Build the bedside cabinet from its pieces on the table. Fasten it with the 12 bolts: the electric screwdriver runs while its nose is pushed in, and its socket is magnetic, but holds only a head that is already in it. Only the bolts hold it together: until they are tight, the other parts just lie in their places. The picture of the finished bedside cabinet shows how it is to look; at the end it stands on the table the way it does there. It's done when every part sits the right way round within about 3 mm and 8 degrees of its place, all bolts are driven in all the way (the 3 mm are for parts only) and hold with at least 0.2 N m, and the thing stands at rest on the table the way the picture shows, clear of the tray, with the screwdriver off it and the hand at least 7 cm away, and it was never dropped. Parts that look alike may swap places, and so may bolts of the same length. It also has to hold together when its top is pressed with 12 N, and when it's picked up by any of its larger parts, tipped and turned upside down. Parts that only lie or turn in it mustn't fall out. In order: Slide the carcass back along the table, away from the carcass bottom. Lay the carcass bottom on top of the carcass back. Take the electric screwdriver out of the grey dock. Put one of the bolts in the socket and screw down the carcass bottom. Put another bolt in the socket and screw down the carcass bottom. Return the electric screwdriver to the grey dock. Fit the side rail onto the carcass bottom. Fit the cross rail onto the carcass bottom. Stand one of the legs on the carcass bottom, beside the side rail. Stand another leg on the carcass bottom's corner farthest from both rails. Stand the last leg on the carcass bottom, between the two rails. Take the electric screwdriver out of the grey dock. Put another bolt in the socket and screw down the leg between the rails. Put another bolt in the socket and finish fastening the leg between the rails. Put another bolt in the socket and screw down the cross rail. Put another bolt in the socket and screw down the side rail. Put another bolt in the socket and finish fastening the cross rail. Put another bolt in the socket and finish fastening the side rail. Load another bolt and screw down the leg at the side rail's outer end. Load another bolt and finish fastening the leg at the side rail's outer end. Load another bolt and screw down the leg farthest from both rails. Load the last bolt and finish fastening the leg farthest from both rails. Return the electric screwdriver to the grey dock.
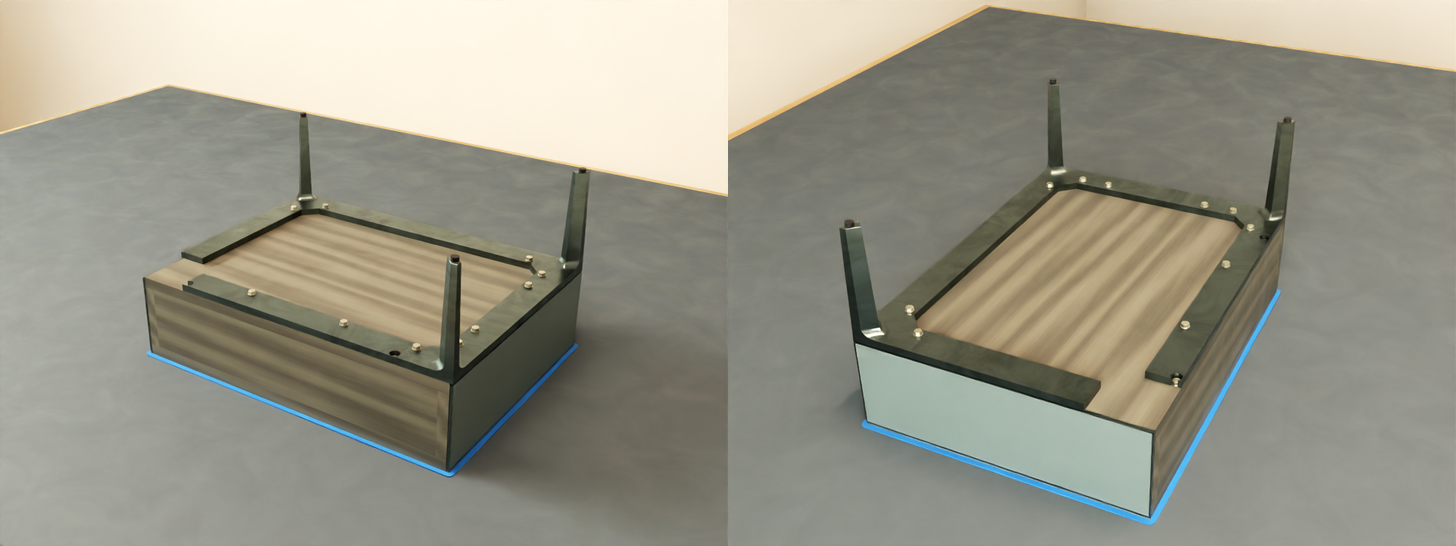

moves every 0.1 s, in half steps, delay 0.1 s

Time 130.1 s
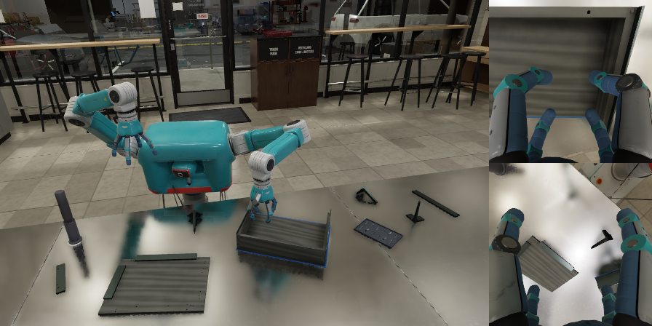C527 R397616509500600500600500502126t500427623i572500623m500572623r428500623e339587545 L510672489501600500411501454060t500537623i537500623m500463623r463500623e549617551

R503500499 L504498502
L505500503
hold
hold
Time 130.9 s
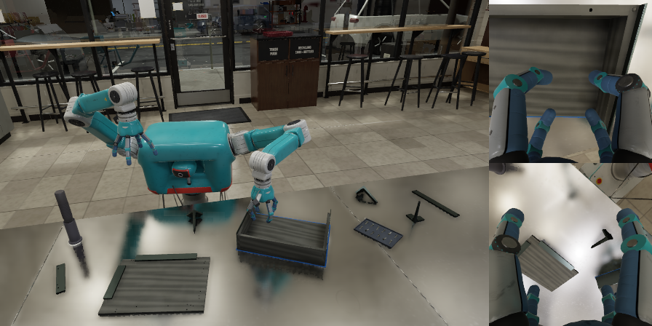C527 R397616508500600500600500503126t500427623i572500623m500572623r428500623e340587544 L512672489501600500412501453060t500537623i537500623m500463623r463500623e549617550

R496498503 L515490467
L524486449
L531480435
L536478426
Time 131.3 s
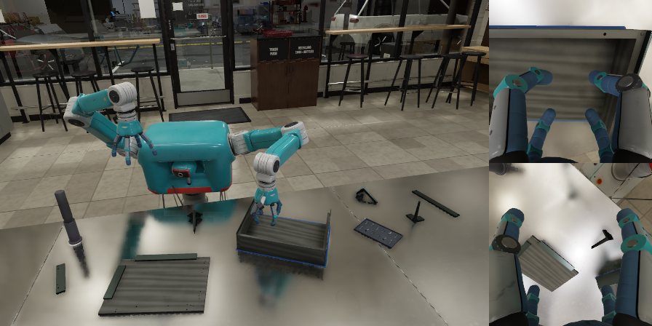C527 R397616508500600500600500503126t500427623i572500623m500572623r428500623e339587544 L515670480501600500412501453060t500537623i537500623m500463623r463500623e546618547

L535478428
L535478433
R501496503 L529482449
L517488471
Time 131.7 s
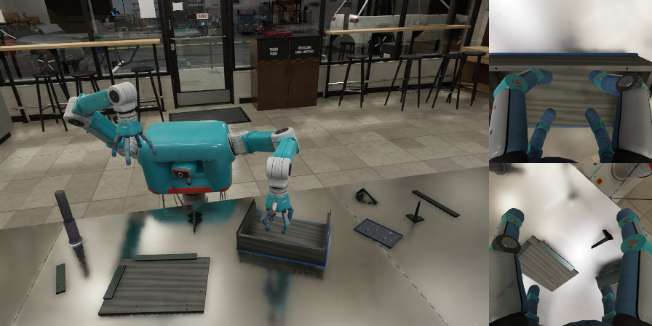C527 R397616508500600500600500503126t500427623i572500623m500572623r428500623e339587544 L524665464500600501412501453060t500537623i537500623m500463623r463500623e533621535

L509492487
hold
hold
hold
